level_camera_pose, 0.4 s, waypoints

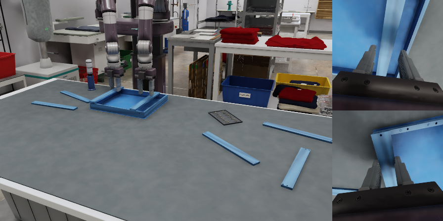R -285 484 1498, 0 100 1, 92 0 -40, 32. L -102 451 1339, 0 100 0, 92 0 -40, 50. Base. Camera 532, 0 38 92, 100 0 0
R429621624500600501592500460032 L475613585500600500592500460050 B500500500

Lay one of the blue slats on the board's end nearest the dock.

R429622625500600500592500460022
